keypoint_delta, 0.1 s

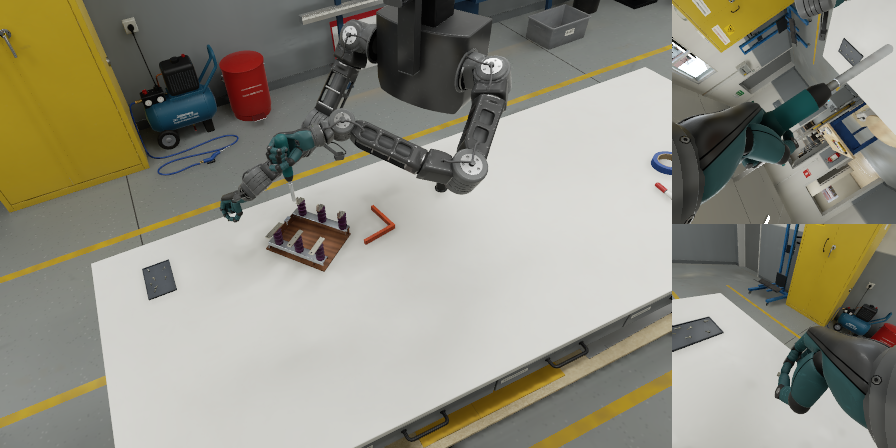R -472 1236 1252, -22 94 -25, -76 0 65, 0, tips 18 38 106, 20 51 108, 7 44 66, -10 41 60. L -239 832 1030, -53 10 -84, 84 -8 -54, 0, tips 36 -62 103, 20 -35 71, 6 -34 71, -9 -31 65. Base. Camera 1340, -6 71 70, 100 8 0

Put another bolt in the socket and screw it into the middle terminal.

R508499477502500499501500498t501502500i500497498m500500500r500500500 L499498499501502501501502501t499498499i501491486m500490485r499489490 B500501482
